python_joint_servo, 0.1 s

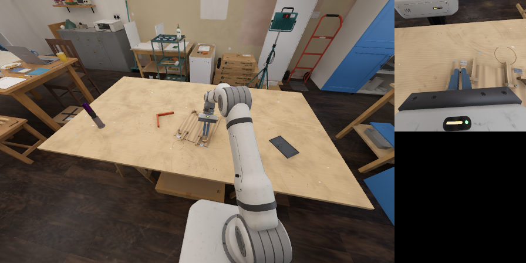R joints -18 55 72 13 96 13, 538 212 59, -70 1 -71, -1 100 2, 6. Torso joints 405. Base. Head 10 48. Camera 2 164 675, 66 12 -74, 18 -98 0
arm.servo_j([-0.320, 0.967, 1.251, 0.230, 1.676, 0.234])
arm.gripper.move(0.006)
torso.move(0.405)
base.move(0.000, 0.000, 0.000)
head.move(0.182, 0.836)

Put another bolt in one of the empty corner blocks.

arm.servo_j([-0.334, 0.949, 1.288, 0.208, 1.659, 0.231])
arm.gripper.move(0.000)
